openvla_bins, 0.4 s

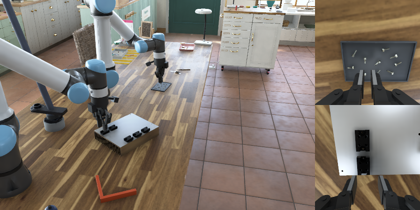R -253 87 1310, 0 89 46, 70 33 -63, 36. L 20 -172 1902, 5 90 44, 37 -42 83, 11. Camera 781, 0 -89 -46

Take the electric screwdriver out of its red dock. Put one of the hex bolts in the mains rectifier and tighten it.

126 132 58 128 152 140 181 125 133 128 129 130 130 32
